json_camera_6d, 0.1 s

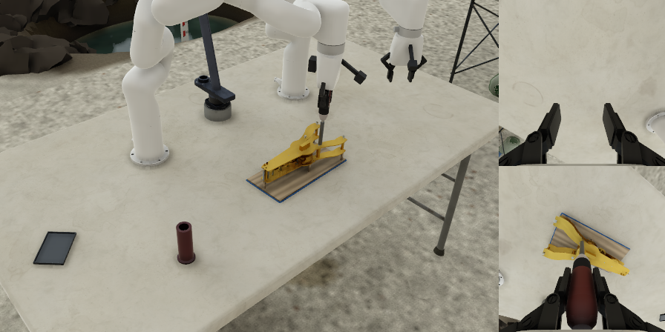R 222 -200 1540, -1 81 59, -33 56 -76, 31. L 518 -311 1801, -1 80 60, -100 0 -2, 60. Camera 1020, 2 -80 -60
{"right": {"position": [0.222, -0.200, 1.540], "rotation": [0.943, 0.206, -0.259, -0.331, 0.555, -0.763], "gripper": 0.031}, "left": {"position": [0.518, -0.311, 1.801], "rotation": [0.014, 0.600, -0.800, -1.000, -0.002, -0.019], "gripper": 0.060}}

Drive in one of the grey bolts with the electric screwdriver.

{"right": {"position": [0.221, -0.195, 1.547], "rotation": [0.944, 0.211, -0.253, -0.329, 0.564, -0.757], "gripper": 0.000}, "left": {"position": [0.518, -0.311, 1.801], "rotation": [0.014, 0.600, -0.800, -1.000, -0.002, -0.019], "gripper": 0.060}}
